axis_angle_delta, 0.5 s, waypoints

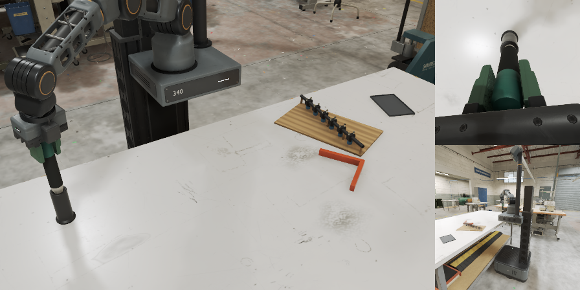R 424 -492 204, -16 -6 -99, -36 93 1, 31. Base. Camera 1267 -544 732, -71 42 -57, 51 86 -1

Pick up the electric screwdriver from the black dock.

position: 0.0 0.0 7.5; rotation: -0.62 -0.78 0.05 0.1; gripper: 0.0
